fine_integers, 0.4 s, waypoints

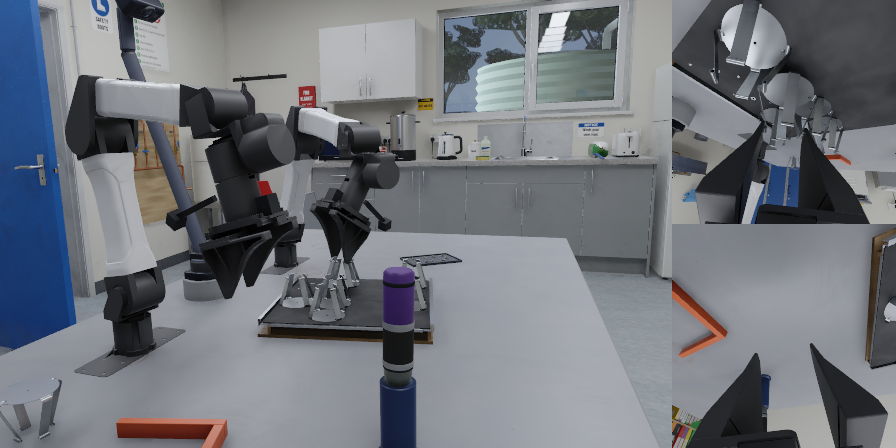R 299 -343 145, 25 0 -97, 0 100 0, 57. L 331 13 106, -31 -44 -84, 82 -57 0, 43. Camera 672 -941 344, -34 93 -16, 94 34 -3
29895,-34281,14480,-10,28871,-16,5666,33129,1326,10593,24721,12915,-7289,4257

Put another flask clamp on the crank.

29949,-34273,14490,-4,28873,-17,5766,33209,1236,10455,24759,12896,-7232,3284
